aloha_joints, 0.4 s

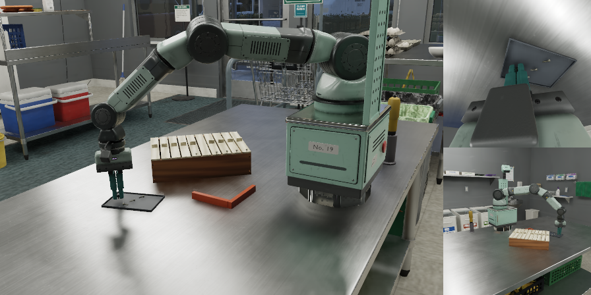R joints -41 76 -13 57 22 50 68, 503 341 26, -5 4 -100, -70 -71 1, 6. Camera -332 1118 513, 51 -80 -31, -85 -53 -3
[-0.715, 1.319, -0.225, 1.002, 0.378, 0.875, 1.189, 0.07]

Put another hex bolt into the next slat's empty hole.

[-0.674, 1.326, -0.128, 0.967, 0.222, 0.911, 0.706, 0.00]
